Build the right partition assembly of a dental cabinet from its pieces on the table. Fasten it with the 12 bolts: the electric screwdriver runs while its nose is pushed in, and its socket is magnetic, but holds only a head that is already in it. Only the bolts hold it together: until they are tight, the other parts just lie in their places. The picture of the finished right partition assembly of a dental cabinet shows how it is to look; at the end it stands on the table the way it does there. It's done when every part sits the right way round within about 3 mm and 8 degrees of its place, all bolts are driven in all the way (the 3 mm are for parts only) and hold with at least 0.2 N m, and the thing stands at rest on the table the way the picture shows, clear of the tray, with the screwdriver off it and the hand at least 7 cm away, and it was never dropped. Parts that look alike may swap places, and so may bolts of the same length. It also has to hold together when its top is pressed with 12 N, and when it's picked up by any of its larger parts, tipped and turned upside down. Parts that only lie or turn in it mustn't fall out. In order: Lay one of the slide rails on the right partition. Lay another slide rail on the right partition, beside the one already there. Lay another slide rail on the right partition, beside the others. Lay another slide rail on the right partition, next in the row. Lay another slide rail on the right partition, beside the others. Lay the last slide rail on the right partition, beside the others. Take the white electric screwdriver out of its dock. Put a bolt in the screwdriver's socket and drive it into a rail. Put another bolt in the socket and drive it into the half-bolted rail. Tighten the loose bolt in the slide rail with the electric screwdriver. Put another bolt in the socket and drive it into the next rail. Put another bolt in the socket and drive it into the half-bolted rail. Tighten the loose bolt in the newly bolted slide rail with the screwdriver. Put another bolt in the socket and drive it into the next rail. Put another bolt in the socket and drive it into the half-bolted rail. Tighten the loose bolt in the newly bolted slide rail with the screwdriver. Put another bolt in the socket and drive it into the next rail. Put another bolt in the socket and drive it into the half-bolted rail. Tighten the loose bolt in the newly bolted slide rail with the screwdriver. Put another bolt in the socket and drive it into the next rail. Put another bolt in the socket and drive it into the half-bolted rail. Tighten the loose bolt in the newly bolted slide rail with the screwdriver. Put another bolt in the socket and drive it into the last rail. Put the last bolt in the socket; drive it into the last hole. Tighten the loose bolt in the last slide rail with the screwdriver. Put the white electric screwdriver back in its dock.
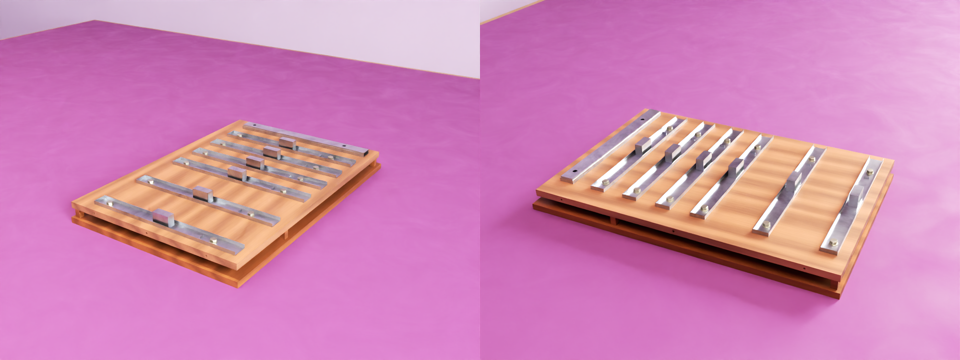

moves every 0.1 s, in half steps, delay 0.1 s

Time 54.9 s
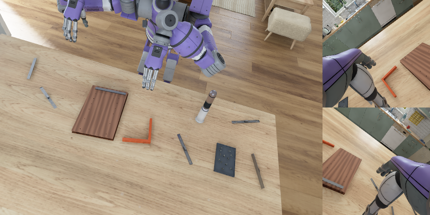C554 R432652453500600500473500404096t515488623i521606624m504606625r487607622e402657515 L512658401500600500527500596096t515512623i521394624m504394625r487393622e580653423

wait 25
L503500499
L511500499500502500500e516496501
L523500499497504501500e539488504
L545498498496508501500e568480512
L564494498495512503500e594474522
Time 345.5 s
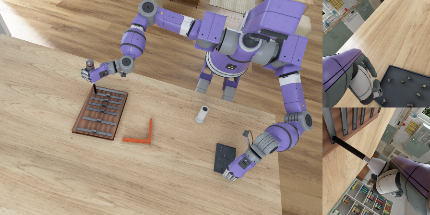C554 R432690430410514541460509409000t535562603i520536570m506535569r491532565e506646496 L607723326496600497577505564001t518465606i518441608m506456574r490460566e691689379

R498508499m499508489
R498508499
R500508500
hold
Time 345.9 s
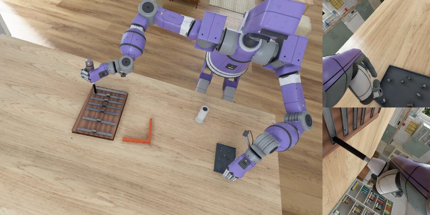C554 R432690430410515541460509409000t535562603i520536570m505535569r491532565e506646496 L607723326496600497577505564001t518465606i518441608m506456574r490460566e691689379

hold
R500508500
Rm501508488
hold
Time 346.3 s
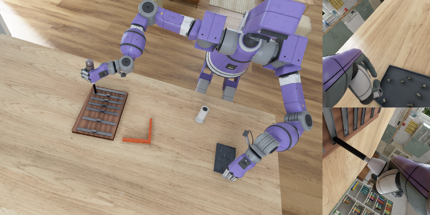C554 R432691430410515541460509409000t535562603i520536570m505535569r491532565e506646496 L607723326496600497577505564001t518465606i518441608m506456574r490460566e691689379

hold
hold
hold
R501508498
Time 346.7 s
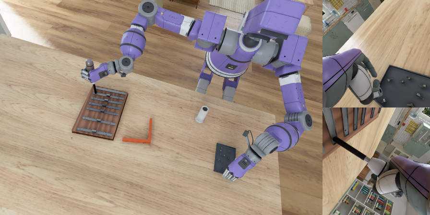C554 R432691430410515541460509409000t535562603i520536570m506535569r491532565e506646496 L607723326496600497577505564001t518465606i518441608m506456574r490460566e691689379

hold
hold
R500508500
Rm500508489
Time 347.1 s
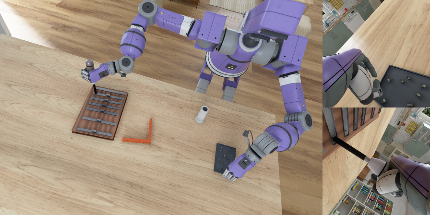C554 R432691430410515541460509409000t535562603i520536570m506535569r491532565e506646496 L607722326496600497577505564001t518465606i518441608m506456574r490460566e691689379

Rr500509488
R501508498
hold
hold
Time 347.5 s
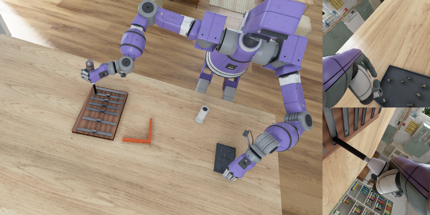C554 R432691430410515541460509409000t535562603i520536570m505535569r491532564e506646496 L607722326496600497577505564001t518465606i518441608m506456574r490460566e691689379

Ri501510487
hold
hold
hold
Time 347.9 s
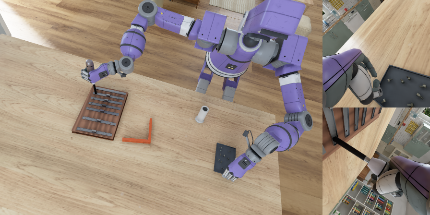C554 R432691430410515541460509409000t535562603i519536570m505535569r491532564e506646496 L607722326496600497577505564001t518465606i518441608m506456574r490460566e691689379

hold
hold
hold
hold
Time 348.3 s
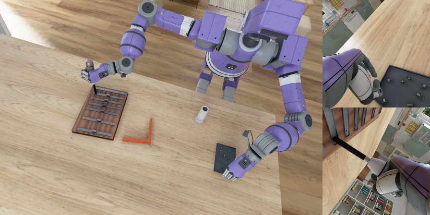C554 R432691430410515541460509409000t535562603i519536570m505535569r491532564e506646496 L607722326496600497577505564001t518465606i518441608m506456574r490460566e691689379

hold
Ri502510487
hold
hold
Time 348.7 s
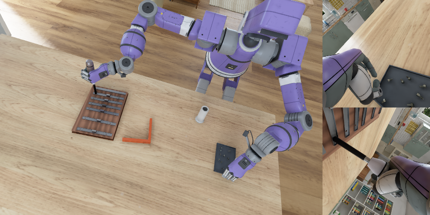C554 R432691430410514541460509409000t535562603i520536570m505535569r491532565e506646496 L607722326496600497577505564001t518465606i518441608m506456574r490460566e691689379

hold
hold
R501504498502496501500
R499502496502492501500m500508488
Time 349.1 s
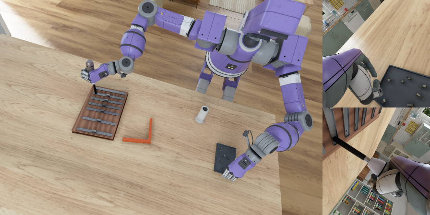C554 R432691430409515540461509408000t535562603i520536570m505535569r491532565e506646496 L607723326496600497577505564001t518465606i518441608m506456574r490460566e691689379

R501502498
R500502500499494502500
hold
R502502501
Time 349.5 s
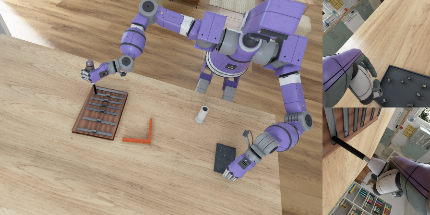C554 R432691430408514536465509407000t535562603i520536570m505535569r491532564e506645497 L607722326496600497577505564001t518465606i518441608m506456574r490460566e691689379

R503498499
R501494498
R501488498
R501482498500500500500
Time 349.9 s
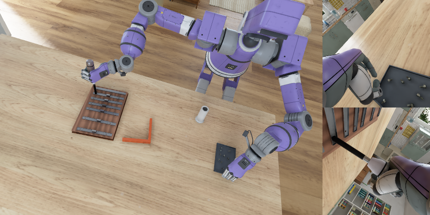C554 R432690429408513536465509407000t535562603i520536570m505535569r491532564e507645498 L607723326497600497577505564001t518465606i518441608m506456574r490460566e691689379

R500484500r499509488
hold
hold
hold
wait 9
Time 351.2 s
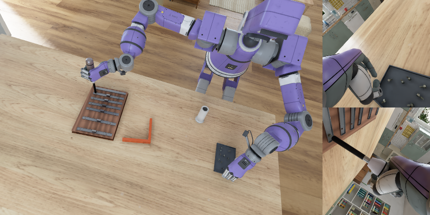C554 R432688429408513536465509407000t535562603i520536570m505535569r491532564e507645498 L607723326496600497577505564001t518465606i518441608m506456574r490460566e691689379

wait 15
R503498499
R504492499
R511486497
R522478490501498498500
R537474483501496498500i501510487
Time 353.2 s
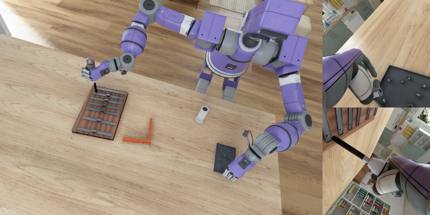C554 R435685428407513535466510407000t535562603i520536570m505535569r491532564e507644499 L607723326496600497577505564001t518465606i518441608m506456574r490460566e691689379

R557476479498494499500
R569482474498494499500
R571496469501494498500
R569508468501494498500
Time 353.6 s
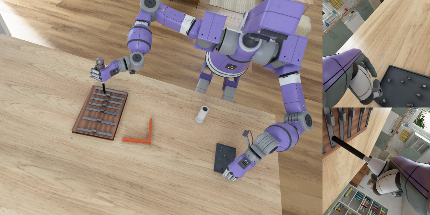C554 R448682423406513531470509405000t535562603i519536570m505535569r491532564e507643499 L607722326496600497577505564001t518465606i518441608m506456574r490460566e691689379

R559518473
R544518483500498500500
R529514489
R515508494
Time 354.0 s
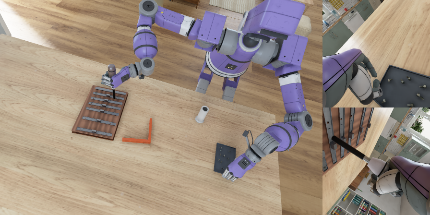C554 R458686418405513529473510404000t535562603i519536570m505535569r491532564e506645496 L607723326497600497577505564001t518465606i518441608m506456574r490460566e691689379

R504506499499500497500
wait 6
Rr499510489
Ri502510487
hold
hold
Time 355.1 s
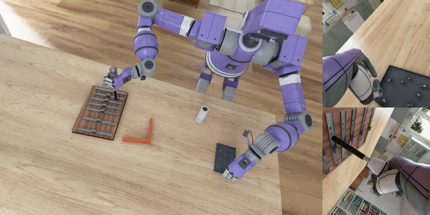C554 R459687418405514528473509404000t535562603i520536570m505535569r491532564e506646496 L607723326496600497577505564001t518465606i518441608m506456574r490460566e691689379

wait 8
Rr500509488
hold
hold
hold
hold
Rr499509488
hold
hold
hold
hold
hold
hold
hold
R503500505
R507502511
R511504518
R511506523
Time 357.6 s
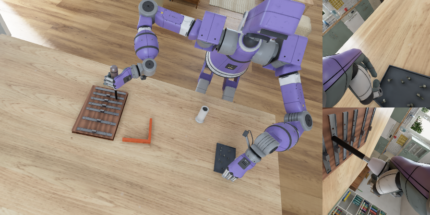C554 R460687420405514528473509404000t535562603i520536570m505535569r491532564e506644497 L607723326496600497577505564001t518465606i518441608m506456574r490460566e691689379

R510506520
R508506513
R503504505
hold
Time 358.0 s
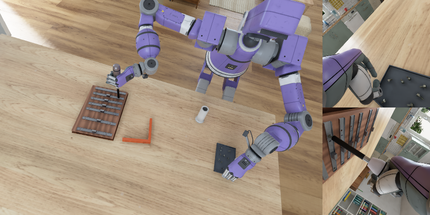C554 R461689423405514528473509404000t535562603i520536570m505535569r491532564e507643499 L607723326496600497577505564001t518465606i518441608m506456574r490460566e691689379

hold
hold
R502498501
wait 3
R499500502m501508489
R501502503
hold
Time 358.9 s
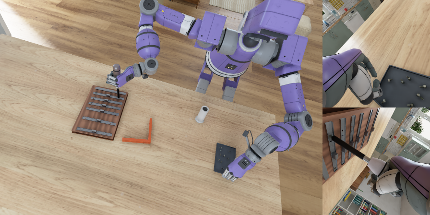C554 R461689424405513528473509404000t535562603i520536570m506535569r491532564e507643499 L607723326496600497577505564001t518465606i518441608m506456574r490460566e691689379

R502502501m500508489
R502504501
R500504500
hold
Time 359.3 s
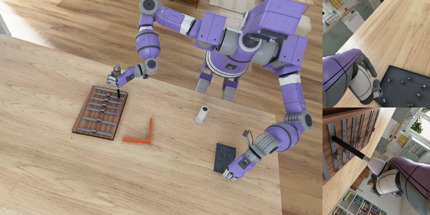C554 R462689424405514528473509404000t535562603i520536570m506535569r491532564e507643498 L607722326496600497577505564001t518465606i518441608m506456574r490460566e691689379

R500498500
hold
hold
hold
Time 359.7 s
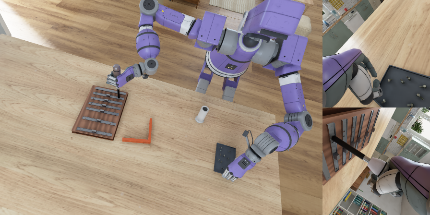C554 R462689424405514528473509404000t535562603i520536570m506535569r491532564e507643498 L607723326496600497577505564001t518465606i518441608m506456574r490460566e691689379

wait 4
R500502500m499508489
R500504500
R499504502
R499506502
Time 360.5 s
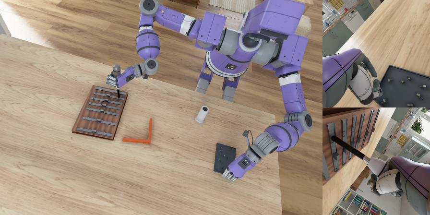C554 R462690424405514528473509404000t535562603i520536570m505535569r491532564e507643498 L607722326496600497577505564001t518465606i518441608m506456574r490460566e691689379

R499508502m500508489
R501510503
hold
R500508500
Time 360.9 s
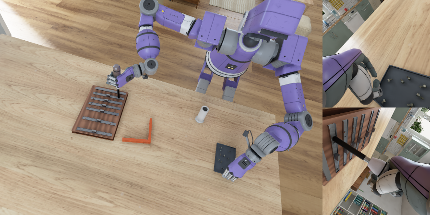C554 R462690424405515528473509404000t535562603i520536570m505535569r491532564e507643498 L607723326496600497577505564001t518465606i518441608m506456574r490460566e691689379

R500506500i501510488
hold
R500506500m501508489
hold
